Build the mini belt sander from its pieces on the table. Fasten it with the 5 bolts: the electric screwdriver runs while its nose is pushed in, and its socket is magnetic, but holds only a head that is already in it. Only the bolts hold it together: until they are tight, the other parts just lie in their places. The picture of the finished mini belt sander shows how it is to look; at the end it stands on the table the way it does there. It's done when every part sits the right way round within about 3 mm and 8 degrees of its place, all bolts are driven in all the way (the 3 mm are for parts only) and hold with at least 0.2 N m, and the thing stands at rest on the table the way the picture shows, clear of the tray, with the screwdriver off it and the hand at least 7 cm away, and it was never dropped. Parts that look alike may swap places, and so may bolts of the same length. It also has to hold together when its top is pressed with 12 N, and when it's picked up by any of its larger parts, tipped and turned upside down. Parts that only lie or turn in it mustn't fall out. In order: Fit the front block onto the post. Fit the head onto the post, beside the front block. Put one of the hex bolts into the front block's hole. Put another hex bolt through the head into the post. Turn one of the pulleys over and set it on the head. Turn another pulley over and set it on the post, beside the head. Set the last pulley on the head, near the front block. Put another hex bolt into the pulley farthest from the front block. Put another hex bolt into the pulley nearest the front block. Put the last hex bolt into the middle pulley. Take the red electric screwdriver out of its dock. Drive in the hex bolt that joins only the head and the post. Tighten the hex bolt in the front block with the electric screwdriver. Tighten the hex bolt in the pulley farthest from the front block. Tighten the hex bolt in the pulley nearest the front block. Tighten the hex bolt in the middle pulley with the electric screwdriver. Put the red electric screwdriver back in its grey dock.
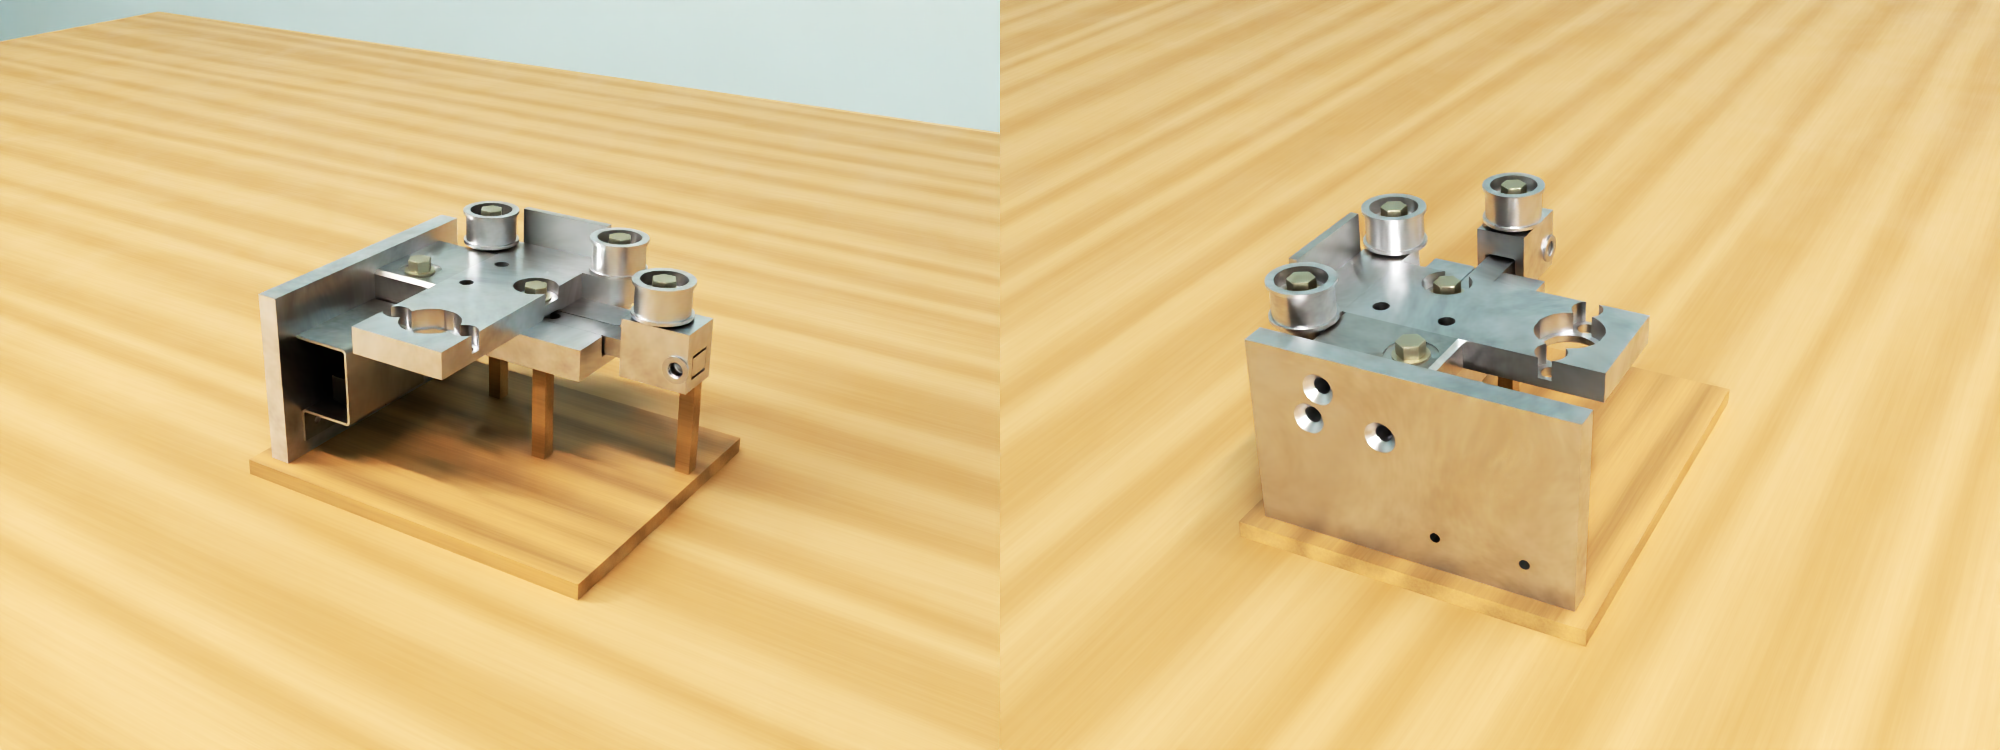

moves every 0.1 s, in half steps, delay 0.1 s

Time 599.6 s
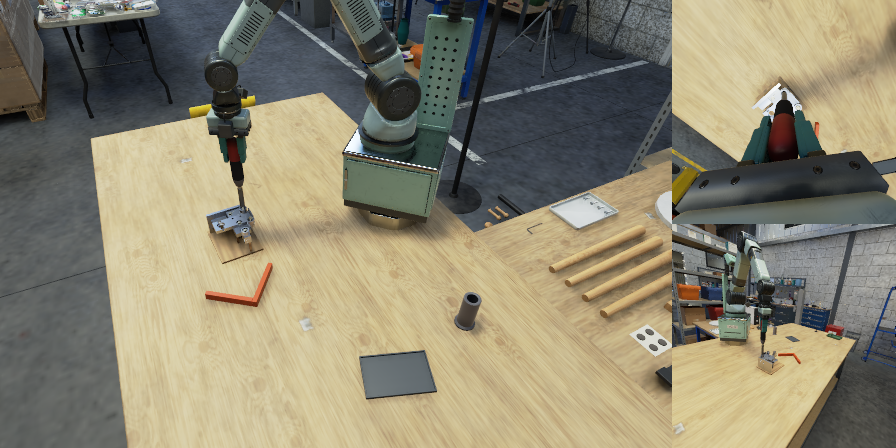C541 R436651483499600500600501496031e492535497

hold
R502512500
hold
R502510500
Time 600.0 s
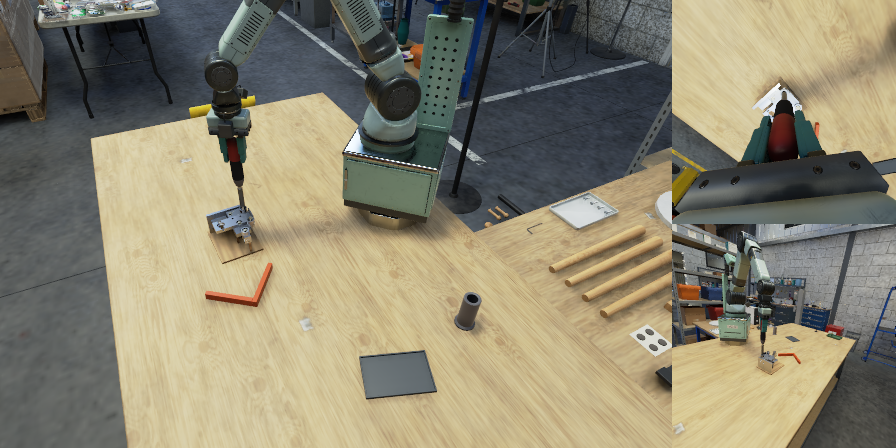C541 R435651483499600500600501496031e492535497

hold
hold
hold
hold
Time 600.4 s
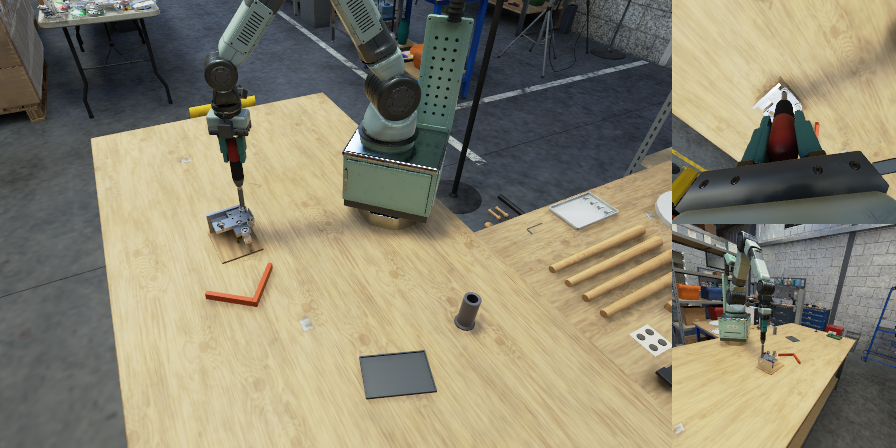C541 R435651483499600500600501496031e492535497

hold
hold
hold
hold
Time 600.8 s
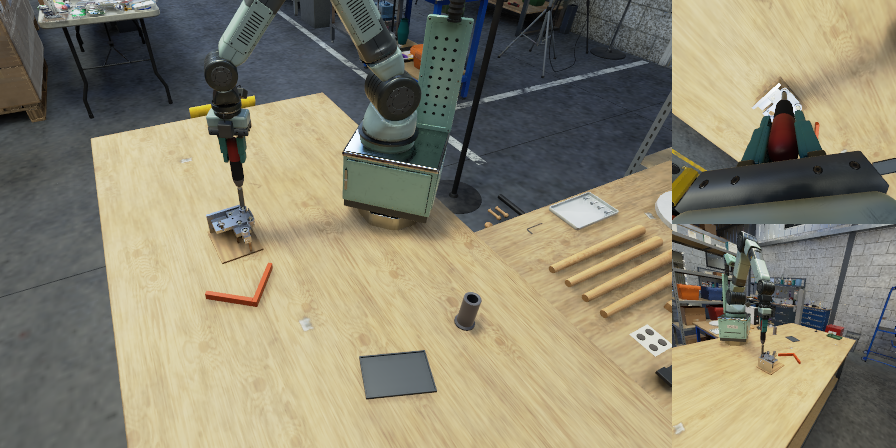C541 R435651483499600500600501496031e492535497

hold
R502508500500500498500
R502502500500496498500
R502496500500494498500
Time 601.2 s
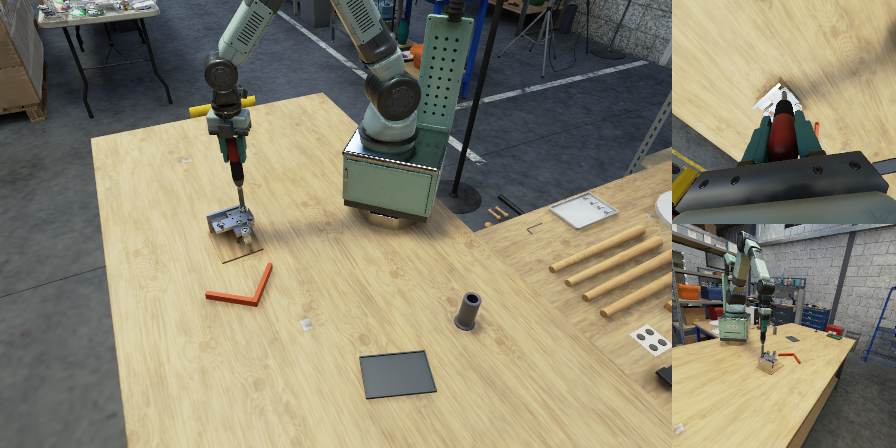C541 R436651483500600500600500497031e492535497

R502490500
R502488500
hold
hold
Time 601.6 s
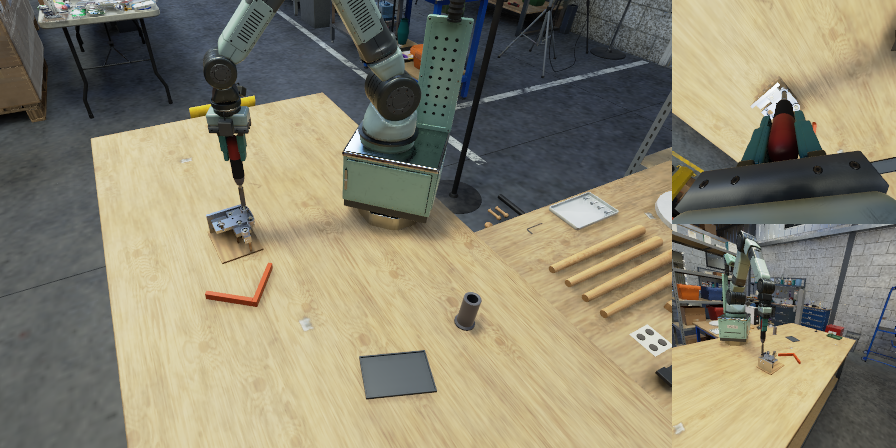C541 R436649483500600500600500499031e493534497

hold
hold
hold
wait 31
R501500496
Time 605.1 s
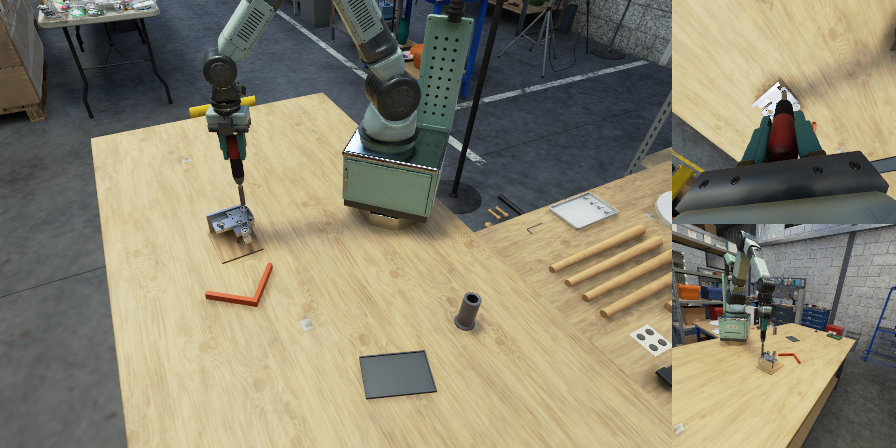C541 R436649483500600500600500499031e493534497

R502502489504500501500
R502504487
R503504491
R502504498
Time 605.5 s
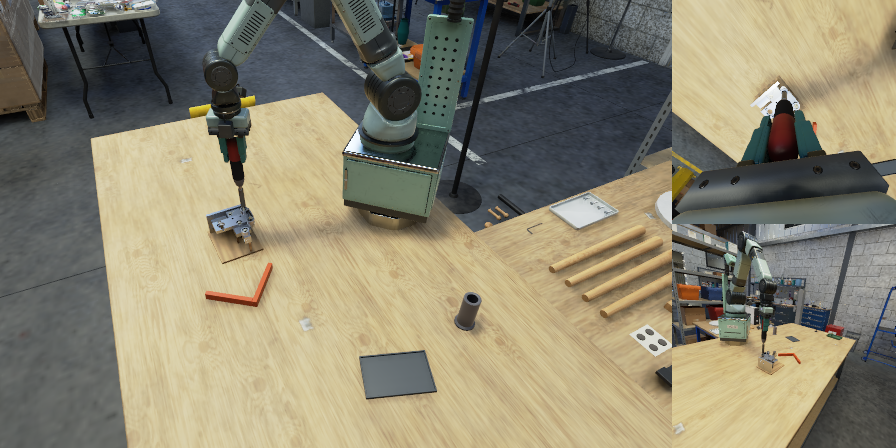C541 R436650481500600502600500499031e492534495

R500506498
R498506502
R499504506
R498504511
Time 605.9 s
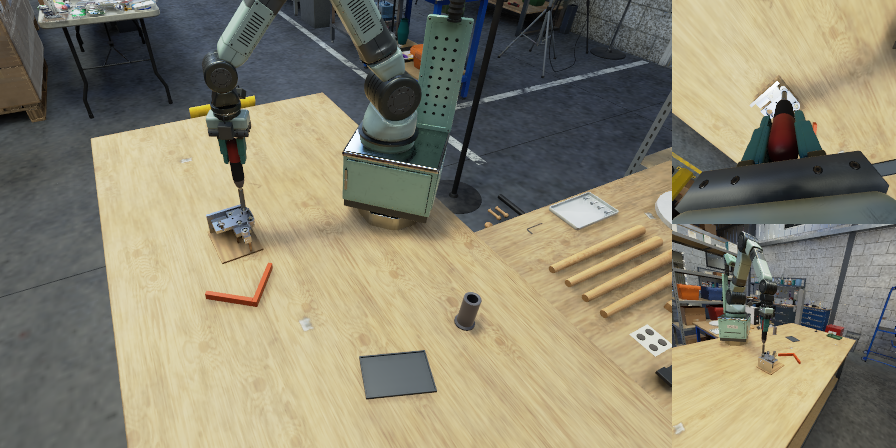C541 R436650482500600502600500499031e492535496

R496504513502500502500
R496502513
R499504508
hold
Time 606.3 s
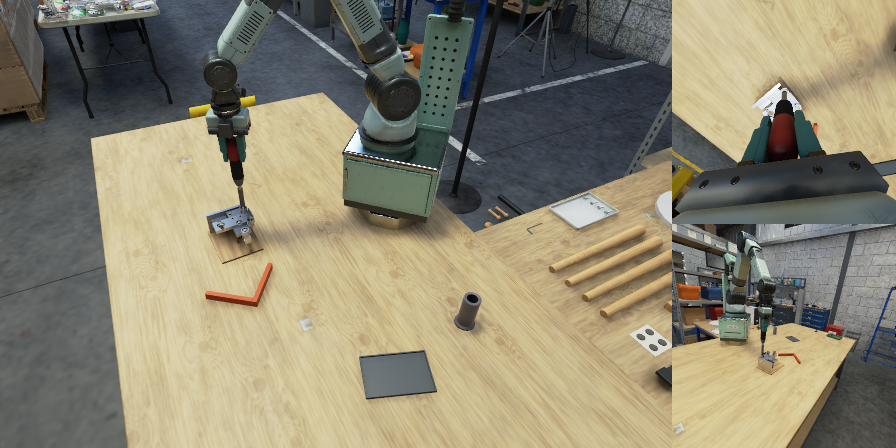C541 R435650483499600502600501499031e492534496

hold
hold
hold
hold
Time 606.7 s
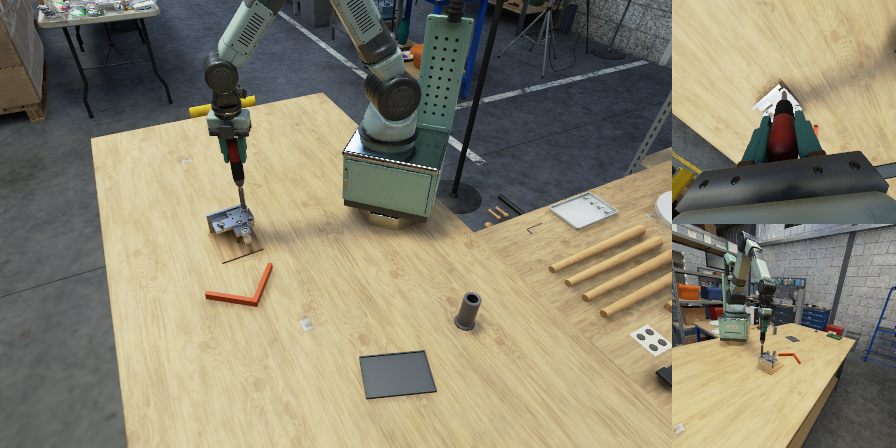C541 R436651483499600503600501499031e492535496

hold
hold
hold
hold
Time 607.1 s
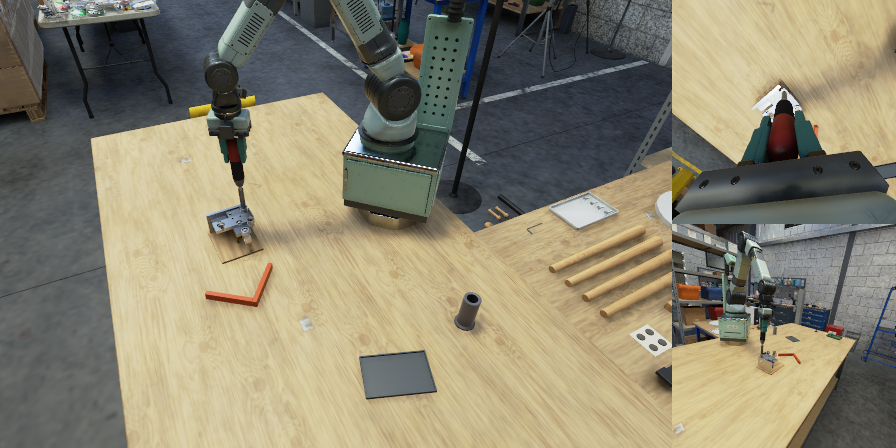C541 R436651483499600503600501499031e492535496

R500500500
R500506500
R500510500
R500512500
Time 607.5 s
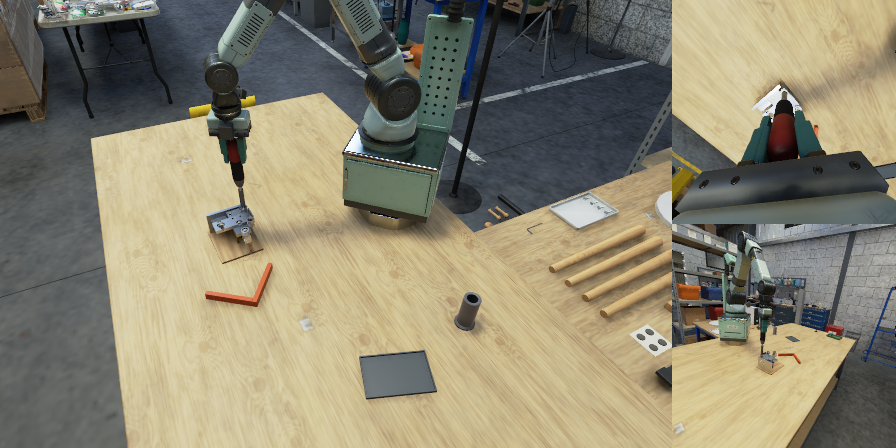C541 R436652483499600503600501499031e491535496

hold
hold
R502508500
R502510500
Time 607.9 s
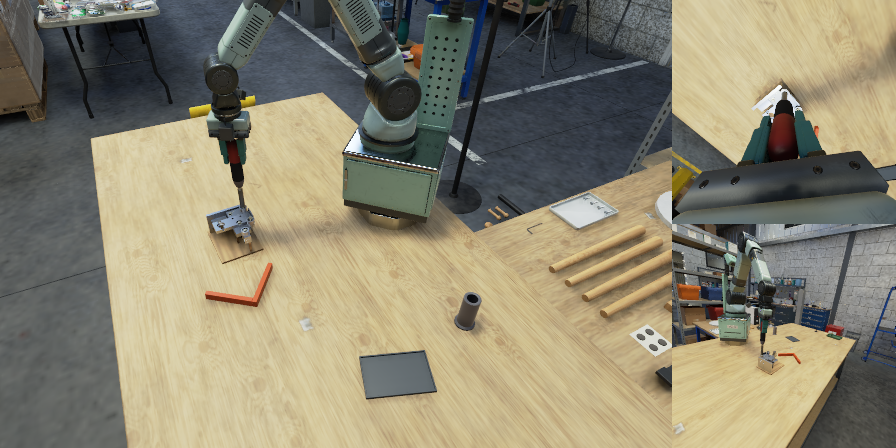C541 R435652483499600503600501500031e491535496

hold
R502510500
hold
R502512500
